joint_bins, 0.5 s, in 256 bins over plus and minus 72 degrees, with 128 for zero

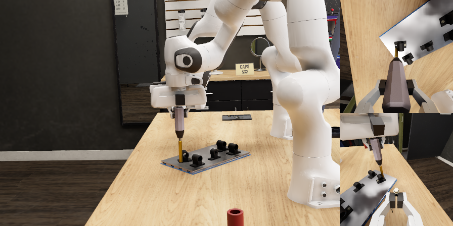R joints 35 17 -31 143 106 80 24, 518 -158 173, 24 95 -19, 97 -24 -1, 3. L joints 43 6 -8 133 1 41 -42, 485 60 197, 1 0 -100, -97 -24 -1, 33. Camera 285 1829 600, 13 -97 -22, -99 -12 -5

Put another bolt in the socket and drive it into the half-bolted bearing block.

128 128 128 128 128 128 128 1 128 129 128 128 128 127 128 72
